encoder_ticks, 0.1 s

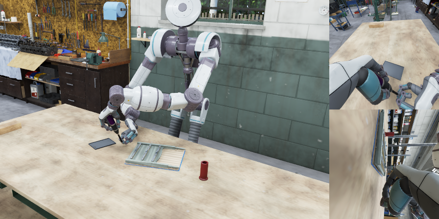R joints 27 31 -43 106 -6 -26 -23, 677 -52 797, 83 -14 -53, 27 95 17, 0, tips 25 50 133, 28 66 135, 9 55 82. L joints 72 13 -53 70 71 -86 -12, 729 -66 922, -41 10 -91, -42 86 29, 23, tips 21 -31 153, 35 -72 154, 9 -75 154. Torso joints 526. Base. Camera 1921 1086 1608, -79 -52 -33, -56 83 3
2357,2401,1559,3256,1984,1753,1788,0,25,50,133,28,66,135,9,55,82,2869,2196,1445,2842,2853,1067,1912,23,21,-31,153,35,-72,154,9,-75,154,526,0,0,2048

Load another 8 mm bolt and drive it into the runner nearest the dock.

2357,2401,1559,3258,1984,1752,1788,0,26,59,129,29,59,131,9,55,80,2868,2193,1453,2827,2881,1060,1851,7,25,-66,141,31,-58,148,7,-54,143,526,0,0,2048
